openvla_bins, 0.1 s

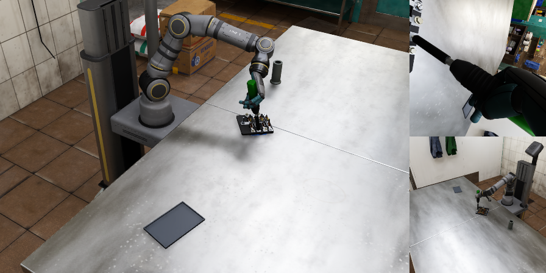R 132 -106 1473, -72 68 10, 51 62 -59, 0, tips 11 50 98, 17 44 100, 4 28 99. Base. Camera 949, 1 -79 -61

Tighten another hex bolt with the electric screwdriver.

128 128 128 128 128 128 0 128 128 128 128 128 128 128 128 128 128 128 128
